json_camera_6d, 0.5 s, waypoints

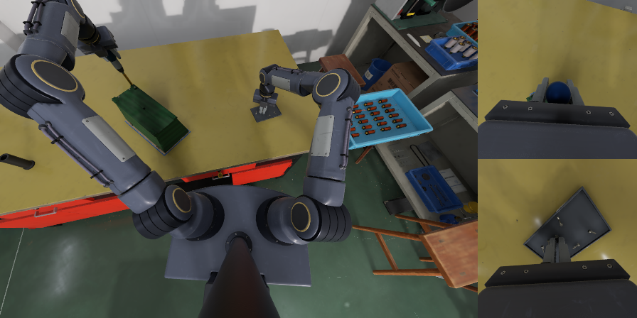R 129 -260 866, 0 39 92, 95 28 -12, 5. L -511 -413 642, -19 -7 98, 93 -34 16, 35. Base. Camera 1470, 0 -39 -92
{"right": {"position": [0.129, -0.260, 0.866], "rotation": [0.304, -0.878, 0.369, 0.953, 0.279, -0.121], "gripper": 0.005}, "left": {"position": [-0.511, -0.413, 0.642], "rotation": [-0.326, -0.936, -0.131, 0.926, -0.344, 0.157], "gripper": 0.035}, "base": [0.000, 0.000, 0.000]}

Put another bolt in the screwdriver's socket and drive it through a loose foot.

{"right": {"position": [0.129, -0.260, 0.866], "rotation": [0.304, -0.878, 0.369, 0.953, 0.278, -0.123], "gripper": 0.015}, "left": {"position": [-0.510, -0.411, 0.649], "rotation": [-0.327, -0.936, -0.128, 0.926, -0.344, 0.155], "gripper": 0.000}, "base": [0.000, 0.000, 0.000]}
